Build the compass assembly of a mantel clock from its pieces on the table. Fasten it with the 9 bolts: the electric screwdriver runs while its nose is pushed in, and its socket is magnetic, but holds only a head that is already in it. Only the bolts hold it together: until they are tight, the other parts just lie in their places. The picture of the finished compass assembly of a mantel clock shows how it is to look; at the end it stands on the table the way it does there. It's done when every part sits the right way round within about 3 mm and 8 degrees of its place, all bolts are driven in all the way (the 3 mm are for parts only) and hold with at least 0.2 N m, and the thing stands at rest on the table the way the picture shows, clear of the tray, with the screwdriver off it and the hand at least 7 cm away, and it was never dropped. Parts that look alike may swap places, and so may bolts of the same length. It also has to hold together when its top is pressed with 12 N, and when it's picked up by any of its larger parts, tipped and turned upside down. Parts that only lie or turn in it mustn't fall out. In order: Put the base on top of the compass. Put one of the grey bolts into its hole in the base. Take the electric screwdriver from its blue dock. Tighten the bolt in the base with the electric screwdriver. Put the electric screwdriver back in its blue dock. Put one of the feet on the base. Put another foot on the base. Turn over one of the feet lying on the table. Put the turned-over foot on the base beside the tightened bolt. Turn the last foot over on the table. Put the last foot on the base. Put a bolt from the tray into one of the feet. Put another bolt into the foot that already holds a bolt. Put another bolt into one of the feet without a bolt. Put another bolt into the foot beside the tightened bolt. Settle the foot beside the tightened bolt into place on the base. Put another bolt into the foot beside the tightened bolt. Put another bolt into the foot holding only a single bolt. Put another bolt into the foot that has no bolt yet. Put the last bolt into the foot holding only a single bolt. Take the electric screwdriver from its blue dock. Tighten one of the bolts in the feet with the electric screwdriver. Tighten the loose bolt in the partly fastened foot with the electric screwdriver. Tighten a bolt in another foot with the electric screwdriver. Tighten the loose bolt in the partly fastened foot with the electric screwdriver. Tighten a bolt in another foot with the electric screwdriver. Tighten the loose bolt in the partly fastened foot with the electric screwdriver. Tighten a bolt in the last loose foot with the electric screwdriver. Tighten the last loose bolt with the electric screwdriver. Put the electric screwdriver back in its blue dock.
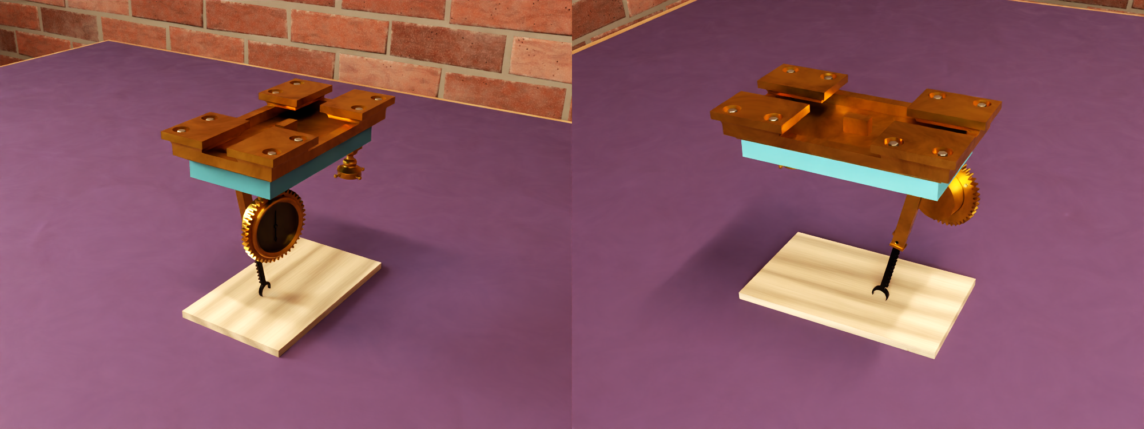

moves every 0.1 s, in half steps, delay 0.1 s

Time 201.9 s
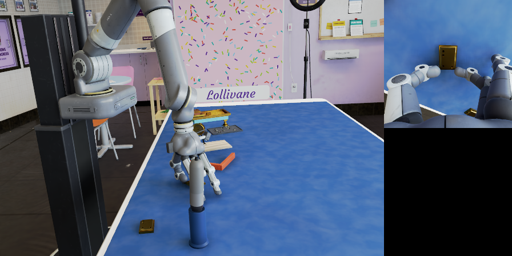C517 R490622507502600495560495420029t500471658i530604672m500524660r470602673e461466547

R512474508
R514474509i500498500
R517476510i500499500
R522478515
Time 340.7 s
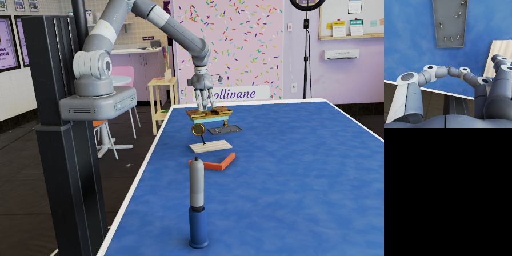C517 R506593651500600500519500402000t500488658i530605671m500509660r470605671e425469654

R500426500
R502424496
R500436482502494501500
R496454461504486500500e494464457
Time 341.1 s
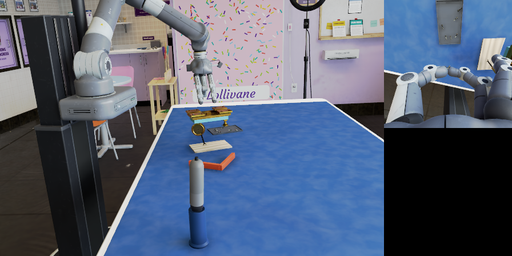C517 R506578649500600502522501402000t500488658i530605671m500509659r470605671e420461646

R492472432506476501500
R490486409509468500500
R489494396512466499500
R489496396513464500500
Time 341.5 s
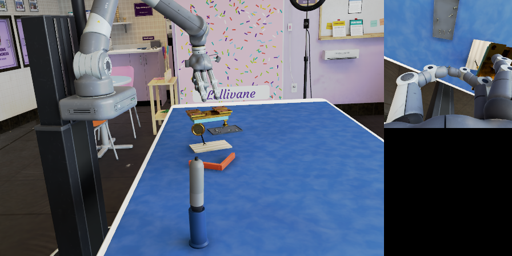C517 R504575631500600508542507409000t500488658i530605671m500509659r470605671e422451630

R490494398512464499500
R494494395511464501500
R495494394512462503500e533492445
R498494395512462503500
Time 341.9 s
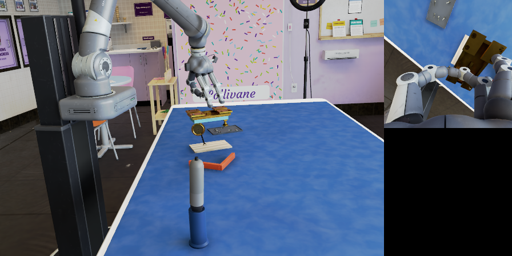C517 R502574608496598518566516426000t500488658i530605671m500509659r470605671e428446613

R499498402510464502500
R500502410510468502500
R499512431507476503500
R501526461503488504500
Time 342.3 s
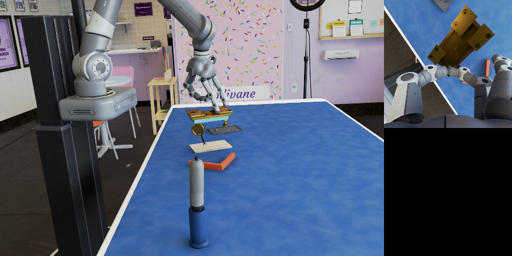C517 R502575589490597524581522445000t500488658i530605671m500509659r470605671e438447606

R501532485499494502500
R502528496
R501516498
hold
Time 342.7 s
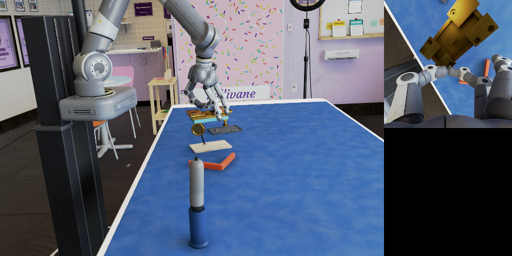C517 R502581587488596524582523448000t500488658i530605671m500509659r470605671e444450607

hold
hold
R498500499
Re502500505
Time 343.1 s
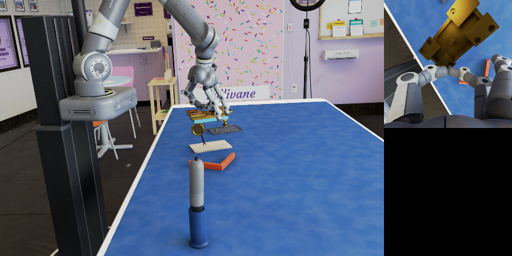C517 R502581587488597523582523447000t500488658i530605671m500509659r470605671e444450607

R500500500
hold
hold
hold
hold
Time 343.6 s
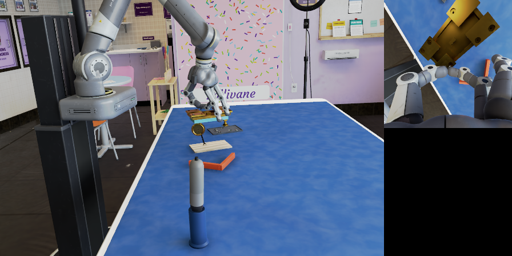C517 R502581587488597523582523447000t500488658i530605671m500509659r470605671e444450608

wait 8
R500506500
R500512500
R500514500
R501512498
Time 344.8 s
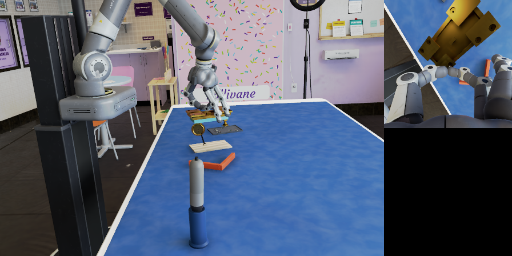C517 R502582587488597523582523447000t500488658i530605671m500509659r470605671e446451608

R501506498501500498500
hold
hold
R500500500
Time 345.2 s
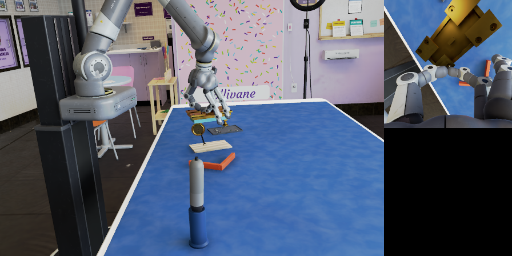C517 R502583587489596524582522448000t500488658i530605671m500509659r470605671e446451608

hold
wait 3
R500500500499500502500
R501500503496500503500
hold
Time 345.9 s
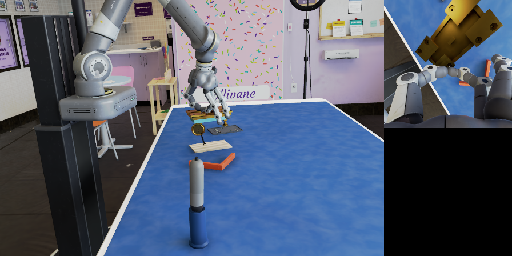C517 R503584587488597523582523447000t500488658i530605671m500509659r470605671e447452609

hold
hold
hold
hold
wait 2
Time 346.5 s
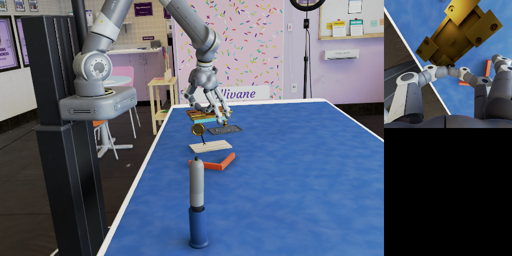C517 R503584587488597522582523447000t500488658i530605671m500509659r470605671e447452609

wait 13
R500506500
R500510500e501512503
hold
hold
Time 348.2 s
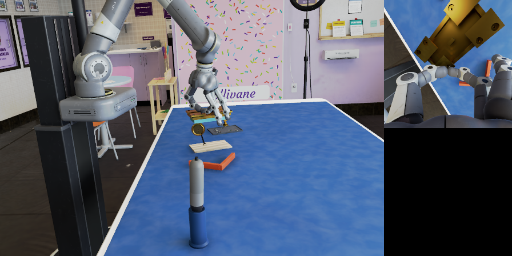C517 R502585587488597522582523447000t500487658i530605671m500508659r470605671e446453609

hold
hold
hold
hold
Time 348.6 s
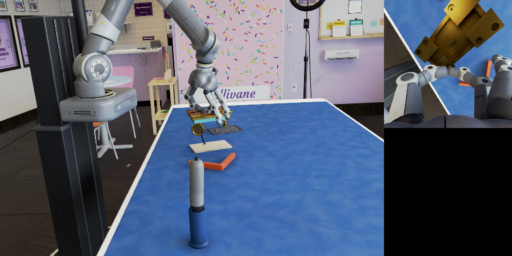C517 R503585587488597522582523447000t500487658i530605671m500508659r470605671e446453609

hold
hold
hold
hold
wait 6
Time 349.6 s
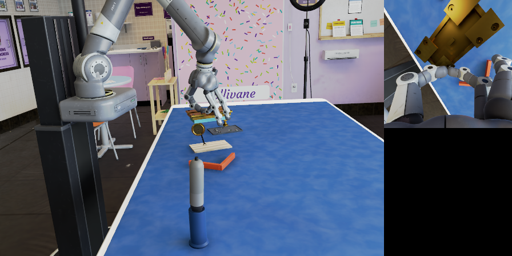C517 R503585587488597522582523447000t500487658i530605671m500508659r470605671e446453609

hold
hold
hold
hold
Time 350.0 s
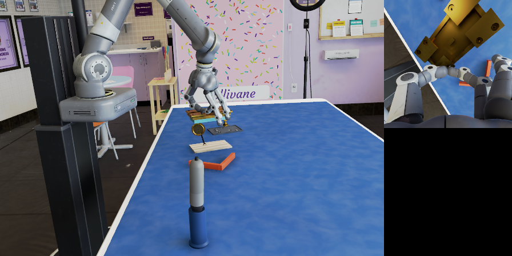C517 R503585587488597522582523447000t500487658i530605671m500508659r470605671e446453609

hold
hold
hold
hold
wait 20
